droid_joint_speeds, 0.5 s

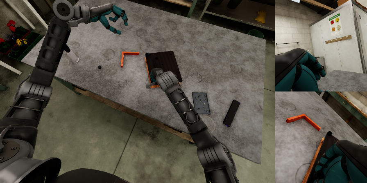R joints 39 10 -56 87 22 -68 27, 555 59 80, 0 0 -100, 87 50 0, 14, tips 14 29 124, 24 59 125, 6 59 125, -10 43 56. L joints 32 44 -8 90 104 -62 -24, 609 272 354, 15 -69 -70, -72 42 -56, 32, tips 16 -23 125, 23 -70 125, 7 -70 125, -10 -40 66. Torso joints 359. Base. Camera 211 22 737, 33 14 -93, 40 -92 0

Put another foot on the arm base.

[-0.01, 0.00, -0.01, 0.00, -0.01, 0.01, 0.01, 1.00, 0.002, 0.002, 0.000, 0.000, 0.000, 0.000, 0.000, 0.000, 0.000, 0.000, 0.000, 0.000, 0.00, 0.00, 0.00, 0.00, 0.00, 0.00, 0.00, 0.66, 0.000, 0.000, 0.000, 0.000, 0.000, 0.000, 0.000, 0.000, 0.000, 0.000, 0.000, 0.000, 0.000, 0.000, 0.000, 0.000]
